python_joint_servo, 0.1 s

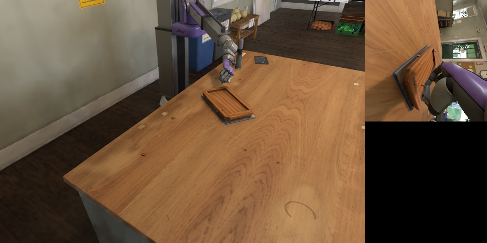R joints 40 82 272 -43 -42 0, 651 -644 70, -35 -57 -74, 85 -53 1, 0, tips 18 44 102, 20 54 103, 7 33 70, -8 29 64, -17 31 57. Torso joints 595. Base. Camera 1205 -1810 698, -47 67 -58, 82 57 -2
arm.servo_j([0.698, 1.430, 0.272, -0.743, -0.725, -0.004])
arm.gripper.move(0.000)
arm.move_thumb(0.018, 0.044, 0.102)
arm.move_index(0.020, 0.054, 0.103)
arm.move_middle(0.007, 0.033, 0.070)
arm.move_ring(-0.008, 0.029, 0.064)
arm.move_little(-0.017, 0.031, 0.057)
torso.move(0.595)
base.move(0.000, 0.000, 0.000)

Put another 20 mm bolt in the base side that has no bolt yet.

arm.servo_j([0.702, 1.411, 0.275, -0.765, -0.691, -0.026])
arm.move_thumb(0.019, 0.048, 0.099)
arm.move_index(0.020, 0.051, 0.101)
arm.move_ring(-0.008, 0.029, 0.063)
